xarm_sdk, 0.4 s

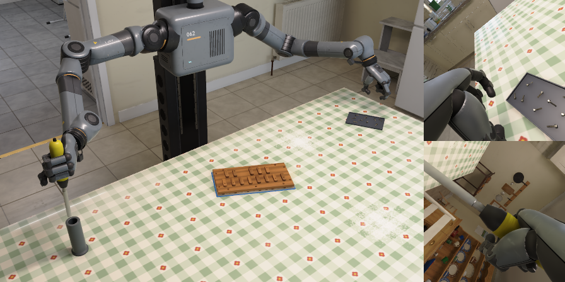R 596 -761 299, 17 -98 0, 98 17 0, 0, tips 38 57 105, 24 36 71, 6 36 70, -12 32 65. L 491 604 86, 0 0 -100, -97 -25 0, 30, tips 17 -15 108, 27 -78 109, 6 -44 75, -13 -40 67. Base. Camera 1553 -823 950, -72 43 -55, 52 86 -2
right.set_servo_cartesian([596.1, -761.0, 299.2, -8.0, 89.8, -87.9])
right.set_gripper_position(0)
right.move_thumb(37.8, 57.4, 105.3)
right.move_index(24.0, 36.1, 70.8)
right.move_middle(5.6, 35.8, 70.3)
right.move_ring(-12.4, 32.0, 65.1)
left.set_servo_cartesian([490.6, 603.5, 85.6, -179.9, -0.1, -75.2])
left.set_gripper_position(261)
left.move_thumb(17.3, -14.8, 108.0)
left.move_index(26.8, -77.8, 108.7)
left.move_middle(5.6, -43.8, 74.5)
left.move_ring(-13.1, -40.2, 66.8)
base.move(0.0, 0.0, 0.0)

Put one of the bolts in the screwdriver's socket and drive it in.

right.set_servo_cartesian([596.2, -760.4, 303.1, 166.1, 89.9, 86.1])
right.move_thumb(37.0, 61.7, 103.2)
right.move_index(25.0, 44.4, 57.2)
right.move_middle(5.6, 44.6, 56.1)
right.move_ring(-13.5, 43.1, 52.0)
left.set_servo_cartesian([489.7, 602.4, 86.5, -179.9, -0.1, -75.0])
left.set_gripper_position(255)
left.move_thumb(17.4, -16.7, 107.5)
left.move_index(26.8, -75.8, 108.7)
left.move_middle(5.6, -44.5, 73.8)
left.move_ring(-13.3, -40.2, 66.9)
